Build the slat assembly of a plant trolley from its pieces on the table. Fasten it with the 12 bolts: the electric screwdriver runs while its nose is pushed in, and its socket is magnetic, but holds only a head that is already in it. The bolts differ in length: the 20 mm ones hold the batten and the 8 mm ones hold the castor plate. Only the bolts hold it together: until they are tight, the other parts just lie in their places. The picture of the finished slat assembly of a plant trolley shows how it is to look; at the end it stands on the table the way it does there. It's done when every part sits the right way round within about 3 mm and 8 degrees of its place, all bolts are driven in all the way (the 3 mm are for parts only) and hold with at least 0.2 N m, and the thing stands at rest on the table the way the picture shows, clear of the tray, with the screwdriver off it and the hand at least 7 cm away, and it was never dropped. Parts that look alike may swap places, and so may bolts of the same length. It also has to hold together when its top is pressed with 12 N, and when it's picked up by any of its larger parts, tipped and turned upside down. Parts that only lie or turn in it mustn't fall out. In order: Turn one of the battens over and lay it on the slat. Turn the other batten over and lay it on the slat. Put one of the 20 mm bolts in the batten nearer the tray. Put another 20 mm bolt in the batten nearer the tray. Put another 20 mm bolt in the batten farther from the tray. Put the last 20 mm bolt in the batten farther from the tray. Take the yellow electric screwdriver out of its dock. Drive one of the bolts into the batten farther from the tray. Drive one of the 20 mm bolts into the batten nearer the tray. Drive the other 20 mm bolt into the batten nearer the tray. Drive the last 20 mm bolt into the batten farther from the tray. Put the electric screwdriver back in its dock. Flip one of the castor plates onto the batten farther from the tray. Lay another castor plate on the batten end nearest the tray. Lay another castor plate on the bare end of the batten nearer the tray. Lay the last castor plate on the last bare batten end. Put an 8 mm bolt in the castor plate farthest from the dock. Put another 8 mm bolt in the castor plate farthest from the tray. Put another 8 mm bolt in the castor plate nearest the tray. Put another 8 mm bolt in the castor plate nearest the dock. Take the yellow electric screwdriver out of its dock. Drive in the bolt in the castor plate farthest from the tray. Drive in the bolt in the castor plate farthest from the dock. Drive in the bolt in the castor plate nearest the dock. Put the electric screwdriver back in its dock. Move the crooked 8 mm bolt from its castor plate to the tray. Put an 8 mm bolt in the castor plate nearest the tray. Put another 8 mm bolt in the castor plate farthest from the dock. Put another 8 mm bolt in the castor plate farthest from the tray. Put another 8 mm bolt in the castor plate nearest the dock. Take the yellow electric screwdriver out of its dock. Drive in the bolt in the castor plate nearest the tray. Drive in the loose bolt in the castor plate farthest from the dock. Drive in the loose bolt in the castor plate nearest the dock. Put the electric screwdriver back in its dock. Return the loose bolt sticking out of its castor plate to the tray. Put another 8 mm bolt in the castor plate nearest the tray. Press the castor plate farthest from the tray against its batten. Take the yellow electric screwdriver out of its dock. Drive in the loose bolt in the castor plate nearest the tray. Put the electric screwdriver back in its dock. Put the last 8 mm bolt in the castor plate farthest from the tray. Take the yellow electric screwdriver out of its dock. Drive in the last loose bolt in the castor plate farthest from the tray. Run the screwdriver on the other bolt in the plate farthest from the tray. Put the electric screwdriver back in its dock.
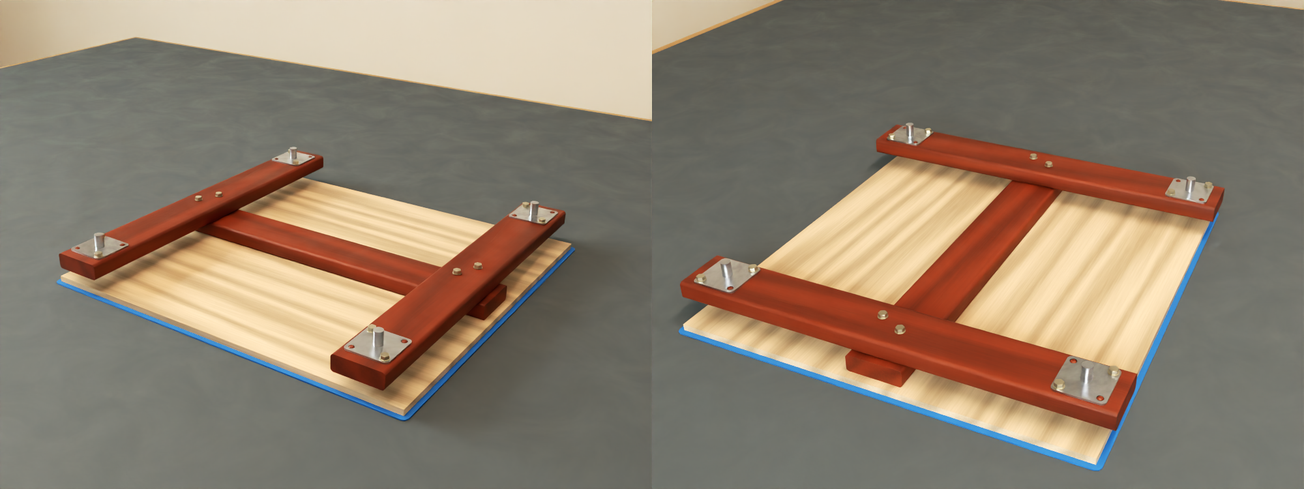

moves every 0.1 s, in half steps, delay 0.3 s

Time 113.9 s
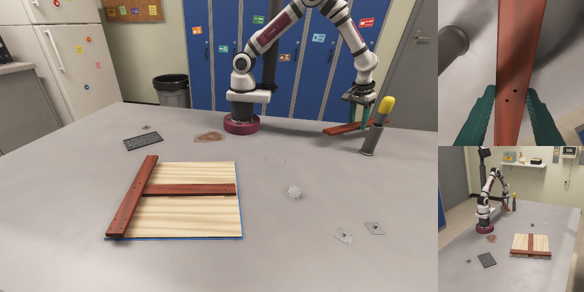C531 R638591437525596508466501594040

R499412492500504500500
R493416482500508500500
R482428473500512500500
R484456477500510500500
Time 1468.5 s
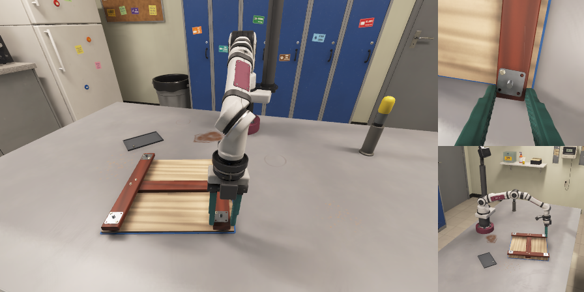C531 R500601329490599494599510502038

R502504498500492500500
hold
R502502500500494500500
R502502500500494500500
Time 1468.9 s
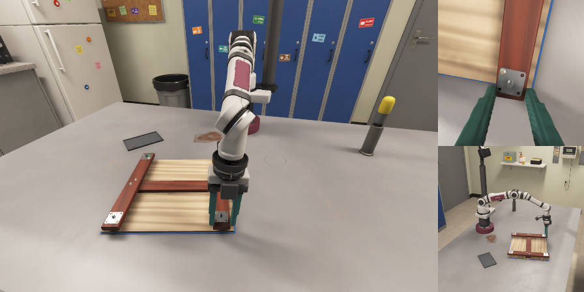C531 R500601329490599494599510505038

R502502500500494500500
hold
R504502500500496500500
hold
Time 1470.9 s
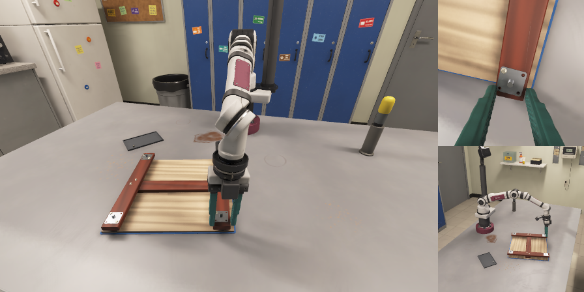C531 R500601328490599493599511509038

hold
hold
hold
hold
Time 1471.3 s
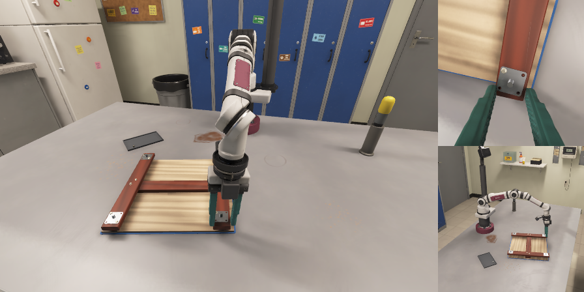C531 R500601328490599493599511509038

hold
hold
hold
hold
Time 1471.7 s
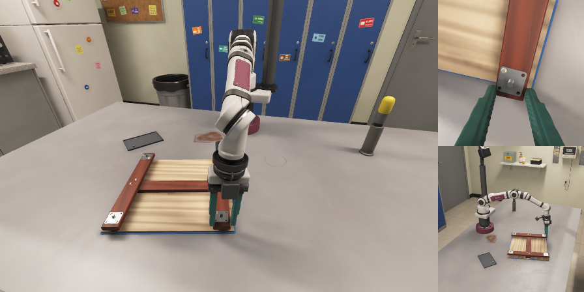C531 R500601328490599493599511509038

hold
hold
hold
hold
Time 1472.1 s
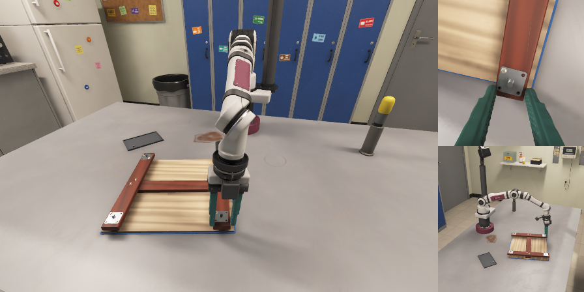C531 R500601328490599493599511509038

hold
hold
hold
hold
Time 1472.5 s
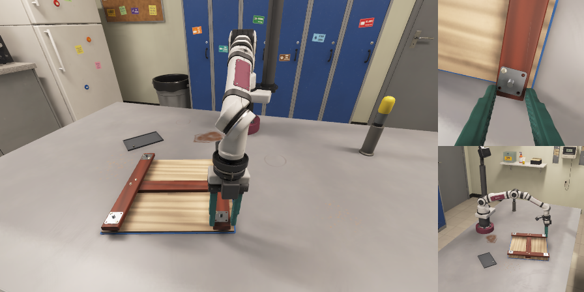C531 R500601328490599493599511509038

hold
hold
hold
hold
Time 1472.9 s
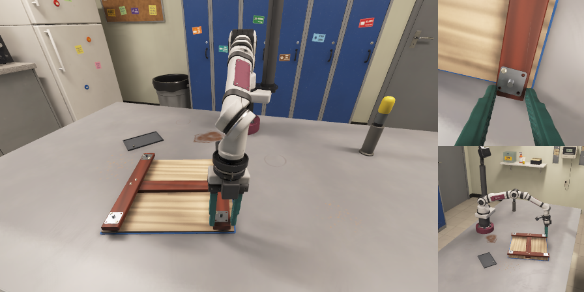C531 R500601328490599493599511509038

hold
hold
hold
hold
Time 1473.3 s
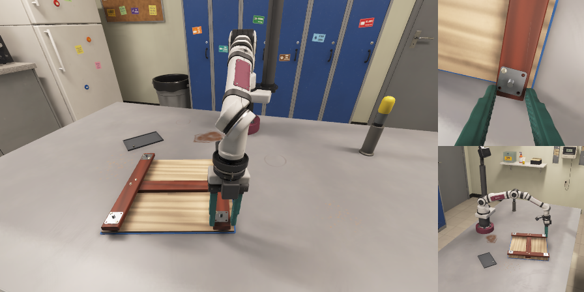C531 R500601328490599493599511509038

hold
hold
hold
hold
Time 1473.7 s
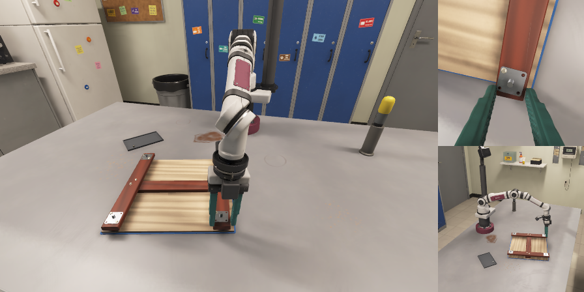C531 R500601328490599493599511509038

hold
hold
hold
hold
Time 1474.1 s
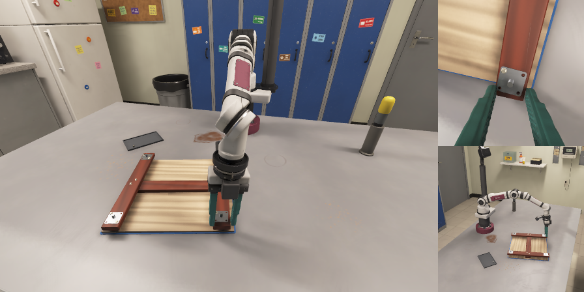C531 R500601328490599493599511509038

hold
hold
hold
hold
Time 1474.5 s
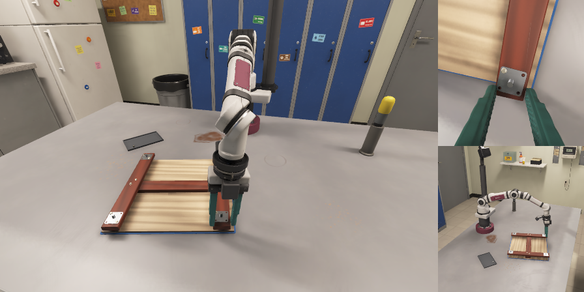C531 R500601328490599493599511509038

hold
hold
hold
hold
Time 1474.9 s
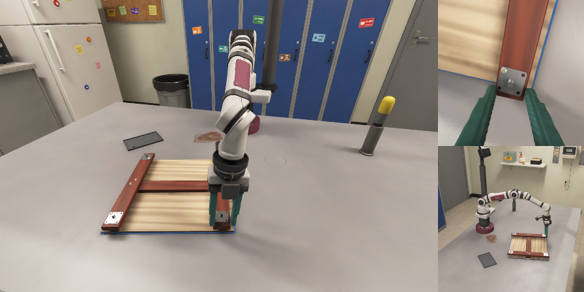C531 R500601328490599493599511509038

hold
hold
hold
hold
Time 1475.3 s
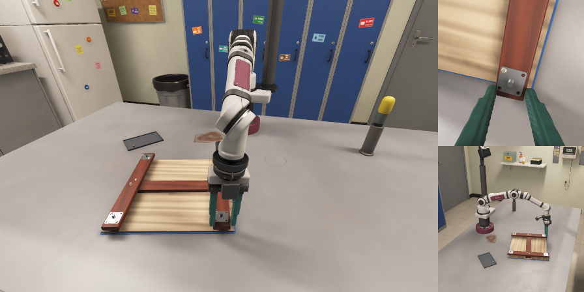C531 R500601328490599493599511509038

hold
hold
hold
hold
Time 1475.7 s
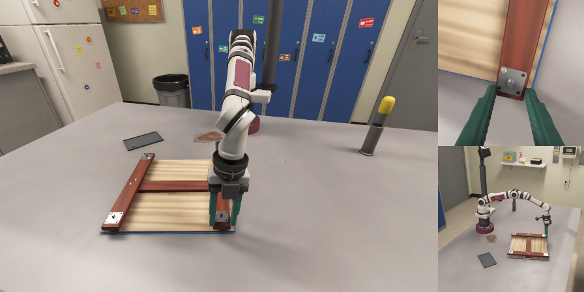C531 R500601328490599493599511509038

hold
hold
hold
hold
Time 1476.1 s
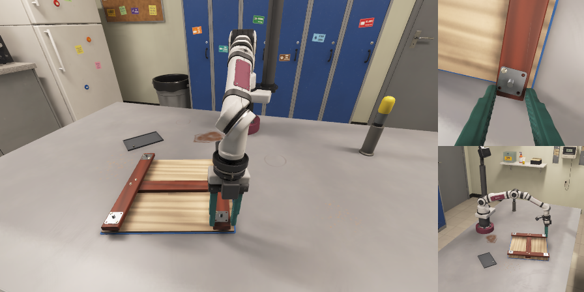C531 R500601328490599493599511509038

hold
hold
hold
hold
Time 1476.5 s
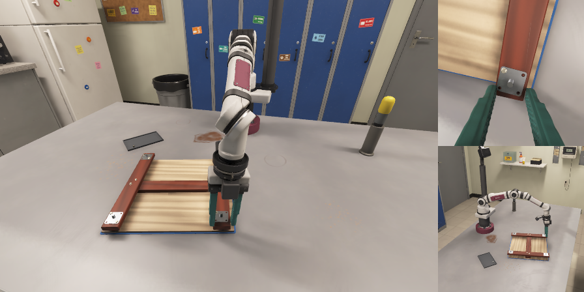C531 R500601328490599493599511509038

hold
hold
hold
hold
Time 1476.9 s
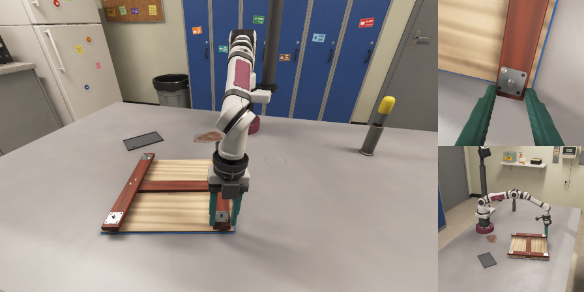C531 R500601328490599493599511509038

hold
hold
hold
hold
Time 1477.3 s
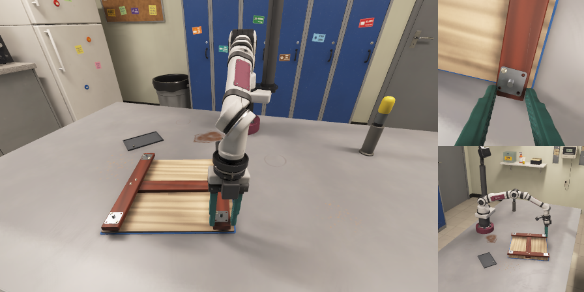C531 R500601328490599493599511509038

hold
hold
hold
hold
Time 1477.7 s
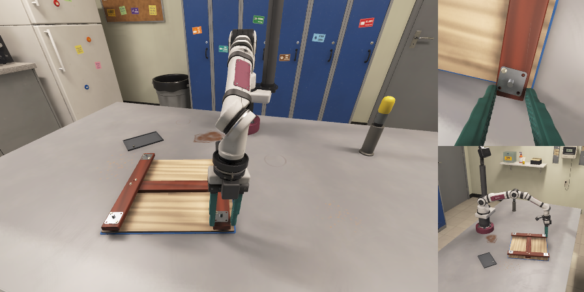C531 R500601328490599493599511509038

hold
hold
hold
hold
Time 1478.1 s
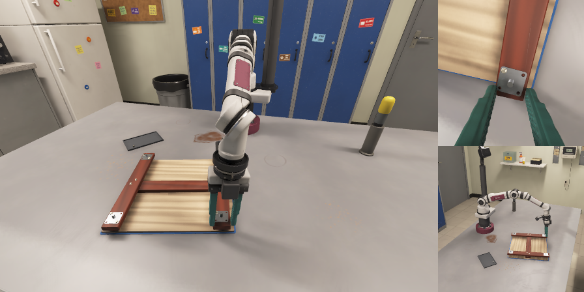C531 R500601328490599493599511509038

hold
hold
R502502502500500500514
hold
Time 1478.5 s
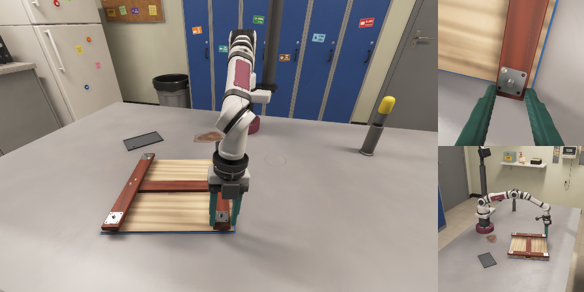C531 R500601328490599493599511509038

hold
hold
hold
hold
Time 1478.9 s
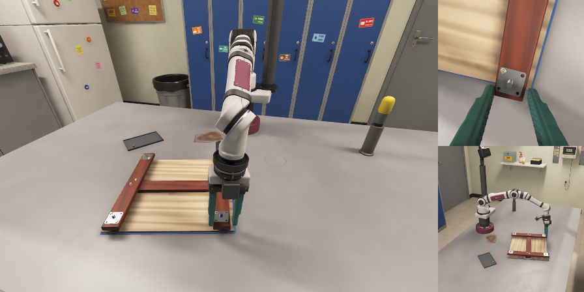C531 R500601329490599493599511509050

R500498498
R500494498500502500500
R500490500500504500500
R500488500500508500500
R500488500500508500500
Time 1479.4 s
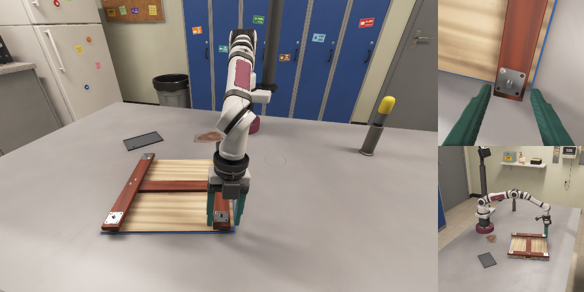C531 R500601328490599493599511509052

R500490500500506500500
R500492500
R500496500500502500500
hold
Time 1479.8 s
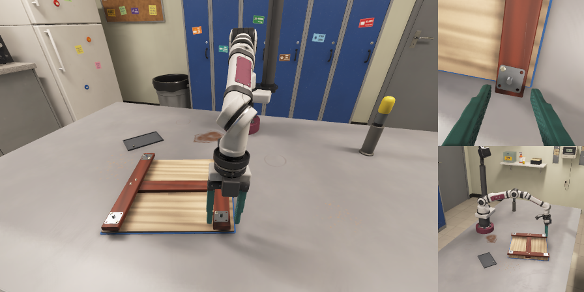C531 R500598328490599493599511504052

hold
hold
hold
hold
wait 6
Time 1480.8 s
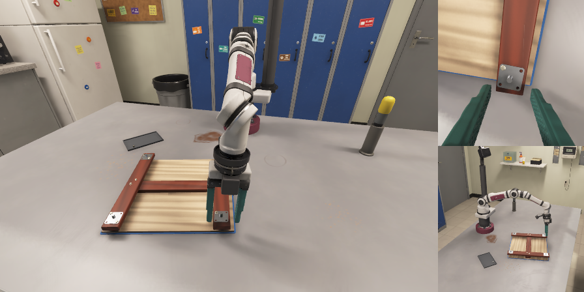C531 R500597328489599493599511503052

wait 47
R502496500
R502488500
R506480504502502500504
R517474509506502498500
R531470518508504495507
R548470527512508495500
R565472538518510493504
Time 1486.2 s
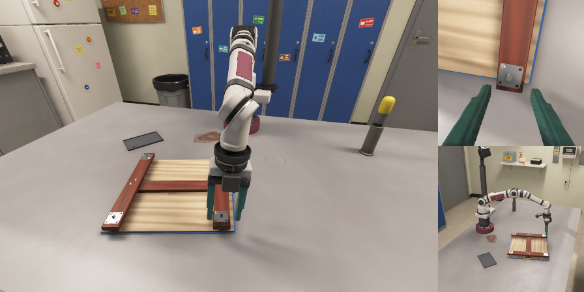C531 R502594329490599494599511502054

R579476547521512491500
R592482554523514490503
R600486557525516490500
R602486561527516488500
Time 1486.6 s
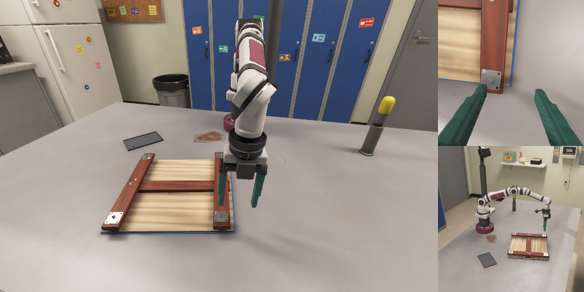C531 R513588335494600504600506497063

R601486563527516488500
R599486565525516488500
R603484567525516488500
R607484567527516488500
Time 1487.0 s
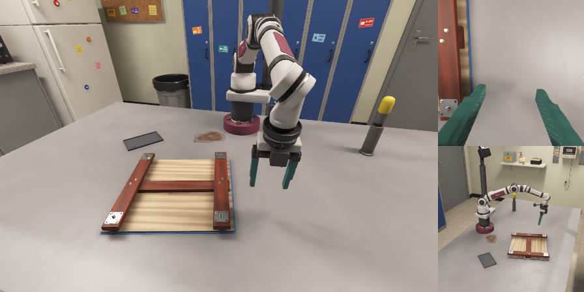C531 R534585347502598521599501486066

R609486567527516488500
R609490567527514488500
R609492565527514488500
R607490563525516488500
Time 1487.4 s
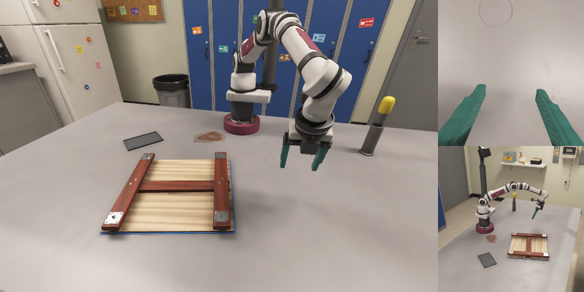C531 R556581360512592537597497475066

R604484561525516488500
R602482561527516488500
R605486563527516488500
R607490563525518488500
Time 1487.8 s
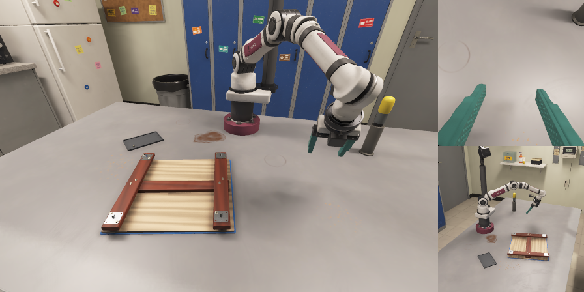C531 R578579374524583551593496464066

R608492561525518488500
R606492555525516488500
R602492551525516488500
R591490544523514488500
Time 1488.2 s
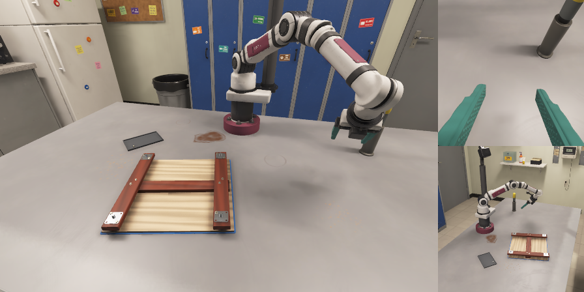C531 R601576387536570561588497453066

R577492535519512491500
R556494526514510493500
R537498517510508495500
R521498509506506496500
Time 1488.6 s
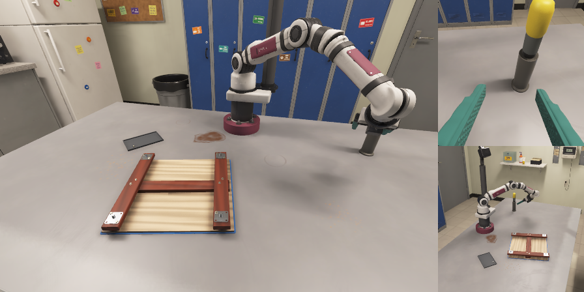C531 R621575397546556568583500444066

R510498503
R506498502
R502500502
hold
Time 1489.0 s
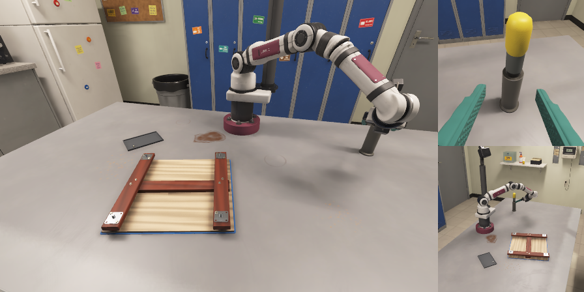C531 R628574400551551569580501441066

hold
hold
hold
hold
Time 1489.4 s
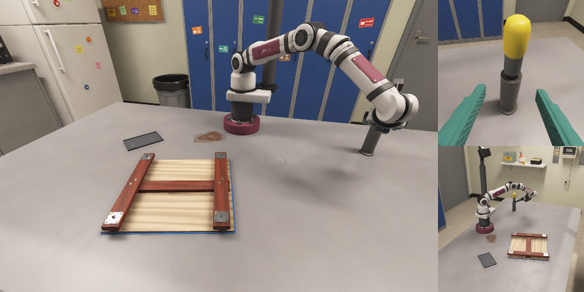C531 R628574400552551569580500440066

hold
R500500500500500500494
R504502504
R509504507500500500495
R513506517
R520508527
R524508534502500498500
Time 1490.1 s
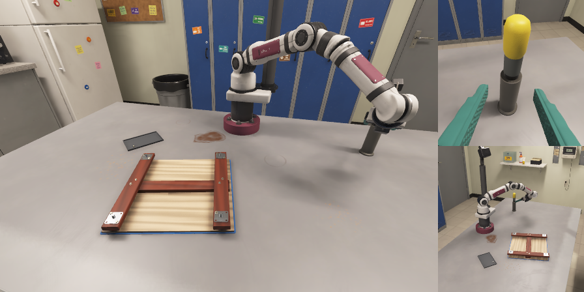C531 R629574401551551569580500440056

R527508536
R522506533
R518504529
R516502523
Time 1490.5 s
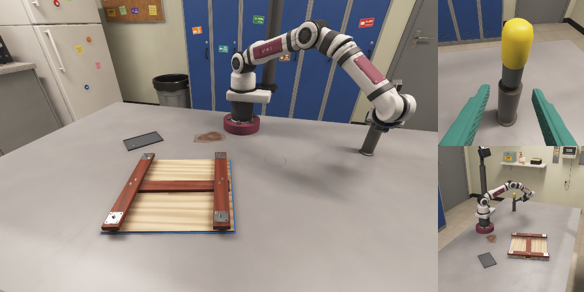C531 R634576408552550570580500440056

R515500519
R511500513
R505500510
R502500506
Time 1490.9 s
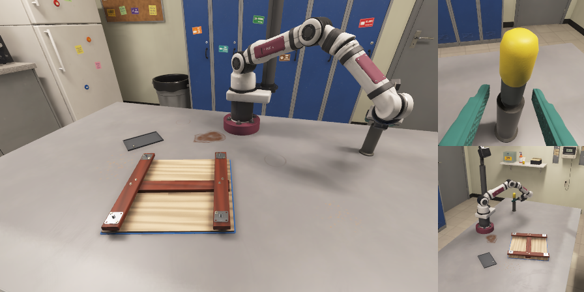C531 R638577413552550570580500440056

hold
hold
R500500500500500500460
R500500500500500500460
